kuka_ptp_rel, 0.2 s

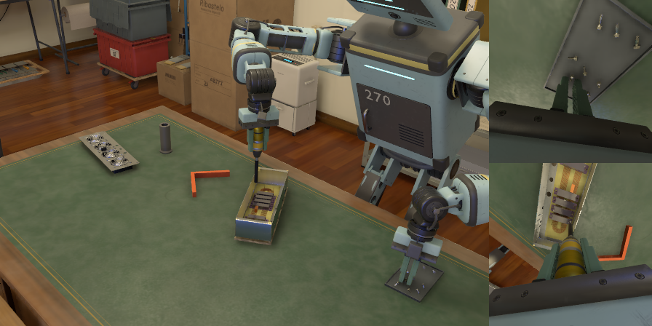R joints 126 41 -106 102 -83 81 -3, 504 -205 189, 0 0 -100, 89 -46 0, 33. L joints 73 57 -66 102 57 -74 63, 510 334 19, 23 1 -97, -31 95 -6, 9. Torso joints 425. Base. Camera 1550 775 918, -62 -62 -48, -71 70 2

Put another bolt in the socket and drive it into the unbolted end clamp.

R: PTP_REL {A1 1.59, A2 0.21, A3 1.10, A4 -0.20, A5 1.60, A6 1.93, A7 -0.45}
R: GRIP(0.4)
L: PTP_REL {A1 0.05, A2 -0.14, A3 -0.04, A4 -0.04, A5 -0.15, A6 -0.13, A7 0.07}
L: GRIP(11.9)
